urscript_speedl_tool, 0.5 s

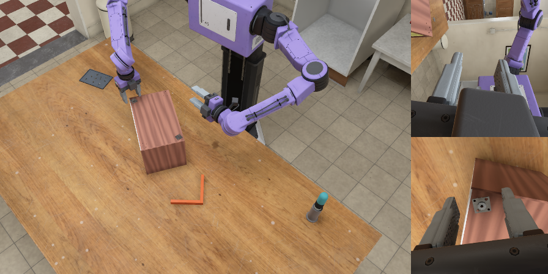R -321 1159 1057, 0 100 -1, 78 0 62, 56. L -43 1035 951, -69 5 72, 16 -96 21, 44. Base. Camera 2122, 0 81 59, 100 0 0

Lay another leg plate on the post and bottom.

speedl(in_tool([-0.009, 0.001, -0.015, 0.00, 0.00, 0.00]), a=5) # right
rq_move(103) # right
speedl(in_tool([0.000, 0.000, 0.000, 0.00, 0.00, 0.00]), a=5) # left
rq_move(136) # left
set_base([0.000, 0.000, 0.000])
